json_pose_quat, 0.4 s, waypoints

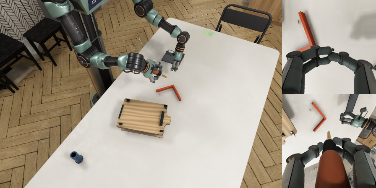R 535 -133 308, 20 57 -80, -24 82 53, 18, tips 0 -18 145, 12 16 146, -12 18 146. L 528 116 80, -2 -41 -91, -40 84 -37, 0, tips 0 6 129, 12 -3 130, -12 -3 130. Base. Camera 828 -720 1088, -32 45 -83, 86 52 -5
{"right": {"position": [0.535, -0.133, 0.308], "rotation": [0.133, -0.084, 0.944, 0.291], "gripper": 0.018, "thumb": [0.000, -0.018, 0.145], "index": [0.012, 0.016, 0.146], "middle": [-0.012, 0.018, 0.146]}, "left": {"position": [0.528, 0.116, 0.080], "rotation": [0.055, 0.197, -0.957, 0.204], "gripper": 0.000, "thumb": [0.000, 0.006, 0.129], "index": [0.012, -0.003, 0.130], "middle": [-0.012, -0.003, 0.130]}, "base": [0.000, 0.000, 0.000]}

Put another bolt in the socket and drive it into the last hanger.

{"right": {"position": [0.536, -0.133, 0.309], "rotation": [0.133, -0.084, 0.944, 0.290], "gripper": 0.004, "thumb": [0.000, 0.013, 0.129], "index": [0.012, -0.005, 0.136], "middle": [-0.012, -0.010, 0.132]}, "left": {"position": [0.543, 0.032, 0.120], "rotation": [0.206, 0.552, -0.766, 0.257], "thumb": [0.000, 0.004, 0.127], "index": [0.012, -0.002, 0.130], "middle": [-0.012, -0.002, 0.129]}}
